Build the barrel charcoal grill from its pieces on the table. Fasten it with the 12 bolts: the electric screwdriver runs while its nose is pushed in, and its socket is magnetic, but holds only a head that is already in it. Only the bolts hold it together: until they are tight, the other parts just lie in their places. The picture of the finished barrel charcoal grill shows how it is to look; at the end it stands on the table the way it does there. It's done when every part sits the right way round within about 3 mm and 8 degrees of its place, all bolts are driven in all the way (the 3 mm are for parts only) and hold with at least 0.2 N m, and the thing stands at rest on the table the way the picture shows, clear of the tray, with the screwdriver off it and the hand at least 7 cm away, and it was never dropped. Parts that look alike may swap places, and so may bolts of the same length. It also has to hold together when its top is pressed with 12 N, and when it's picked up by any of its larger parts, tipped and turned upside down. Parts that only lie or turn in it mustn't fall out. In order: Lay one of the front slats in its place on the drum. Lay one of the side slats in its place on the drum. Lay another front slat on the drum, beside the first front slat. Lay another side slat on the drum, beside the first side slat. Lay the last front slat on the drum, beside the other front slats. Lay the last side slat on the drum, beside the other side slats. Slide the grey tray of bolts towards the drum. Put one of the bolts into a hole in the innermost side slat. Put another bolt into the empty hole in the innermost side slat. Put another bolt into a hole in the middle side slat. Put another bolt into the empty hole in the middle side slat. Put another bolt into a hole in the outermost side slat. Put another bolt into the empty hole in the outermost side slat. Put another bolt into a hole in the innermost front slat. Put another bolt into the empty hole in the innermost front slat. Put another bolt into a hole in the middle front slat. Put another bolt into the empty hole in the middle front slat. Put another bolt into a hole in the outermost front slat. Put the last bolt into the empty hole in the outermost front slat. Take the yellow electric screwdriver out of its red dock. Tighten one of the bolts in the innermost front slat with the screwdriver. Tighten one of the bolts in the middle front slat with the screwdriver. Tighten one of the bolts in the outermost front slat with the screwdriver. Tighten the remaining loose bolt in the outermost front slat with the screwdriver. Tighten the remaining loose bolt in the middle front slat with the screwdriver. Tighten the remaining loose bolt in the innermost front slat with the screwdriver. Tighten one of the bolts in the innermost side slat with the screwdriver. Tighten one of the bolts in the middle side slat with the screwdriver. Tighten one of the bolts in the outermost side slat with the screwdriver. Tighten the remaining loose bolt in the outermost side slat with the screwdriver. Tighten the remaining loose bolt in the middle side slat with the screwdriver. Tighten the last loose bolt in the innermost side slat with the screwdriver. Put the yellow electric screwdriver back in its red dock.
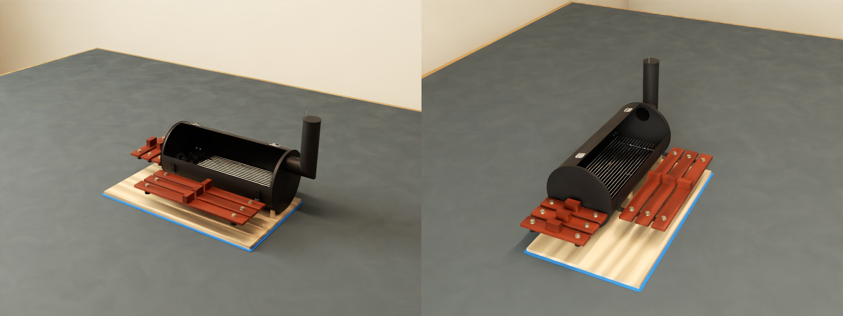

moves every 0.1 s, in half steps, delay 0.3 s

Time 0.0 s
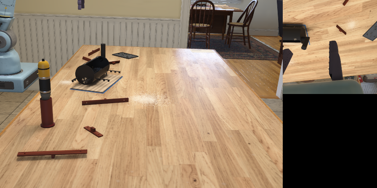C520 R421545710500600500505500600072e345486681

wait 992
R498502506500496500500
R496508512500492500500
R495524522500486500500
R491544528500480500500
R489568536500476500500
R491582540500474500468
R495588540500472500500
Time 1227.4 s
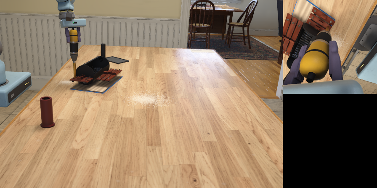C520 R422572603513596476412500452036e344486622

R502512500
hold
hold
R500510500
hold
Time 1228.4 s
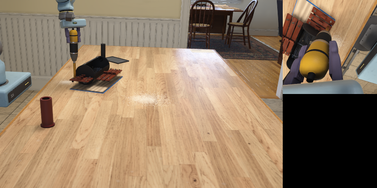C520 R422572603513596476412500452036e344486622

R500510500
hold
hold
hold
R500510500
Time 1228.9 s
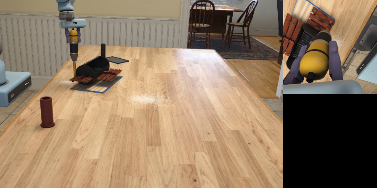C520 R423573603513596476412500452036e344487622

R500512500
hold
hold
R502510500
hold
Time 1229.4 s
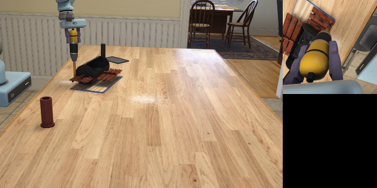C520 R422573603513596476412500452036e344486622

hold
hold
hold
hold
hold
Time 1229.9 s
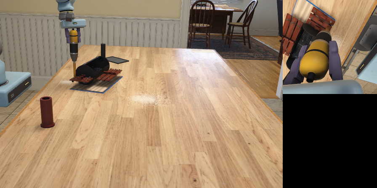C520 R423573603513596476412500452036e344487622

hold
hold
hold
hold
hold
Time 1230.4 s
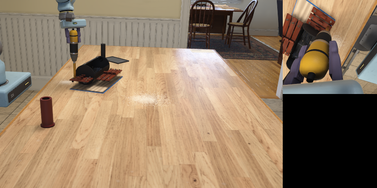C520 R423573603513596476412500452036e344487622

hold
hold
hold
hold
hold
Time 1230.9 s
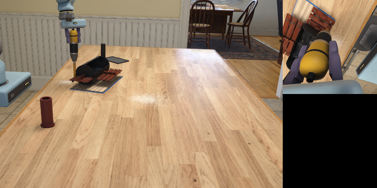C520 R423573603513596476412500452036e344487622

hold
hold
hold
hold
hold
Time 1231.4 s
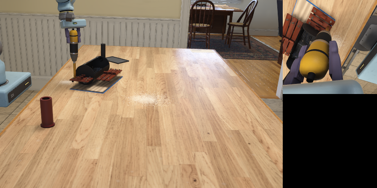C520 R423573603513596476412500452036e344487622

hold
hold
hold
hold
hold
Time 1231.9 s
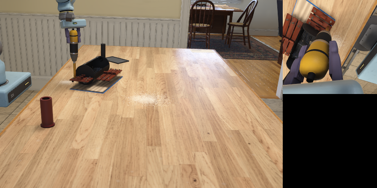C520 R423573603513596476412500452036e344487622

hold
hold
hold
hold
hold
hold
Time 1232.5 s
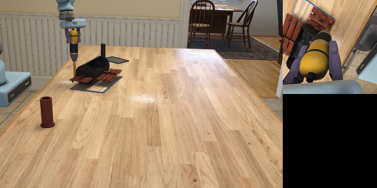C520 R423573603513596476412500452036e344487622

hold
hold
hold
hold
hold
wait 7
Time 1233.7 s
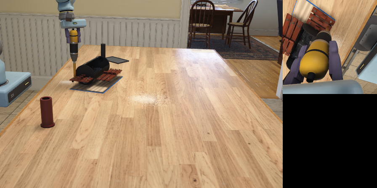C520 R423573603513596476412500452036e344487622

R500508500
R500500500
R502492500
R500482496
R500470492
R494456488
R492458486
R492466486
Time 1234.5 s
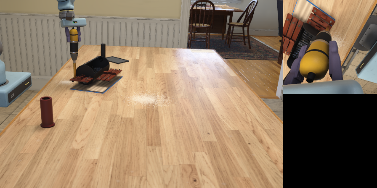C520 R423571603512596477412499452036e343486622

R494478488
R496488492
hold
R500498498
hold
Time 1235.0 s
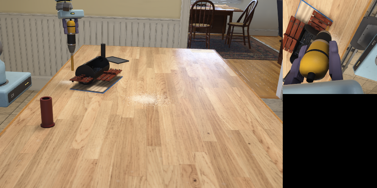C520 R421562600512596476412500452036e338485623

hold
hold
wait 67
R504508498502500502500
R510524494502500506500
R516538489502500508500
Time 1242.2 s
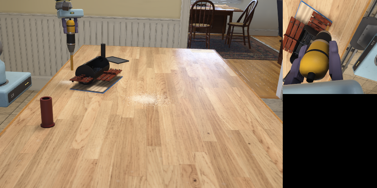C520 R421561599512596476412500452036e338485623

R514536492502500506500
R508520496502500504500
hold
hold
hold
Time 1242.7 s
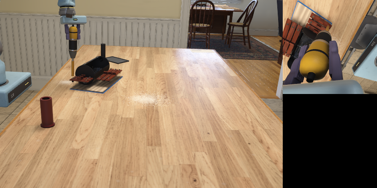C520 R424569597507597478412496452036e346487619

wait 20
R500500500
R500504500
R500508500
R500510500
R500512500
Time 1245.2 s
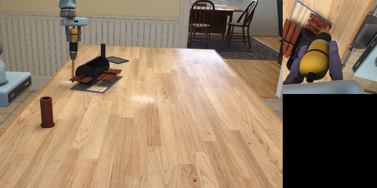C520 R424570597507597478412495452036e346487619

R500512500
hold
hold
R500508498
hold
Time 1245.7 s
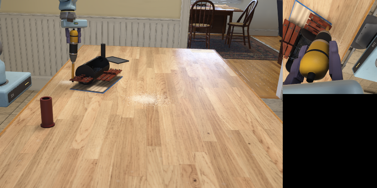C520 R424572597507597479412495452036e347487619

R500510500
R498510500500500498500
R496510502500500496500
R496508502498500496500
R496510502
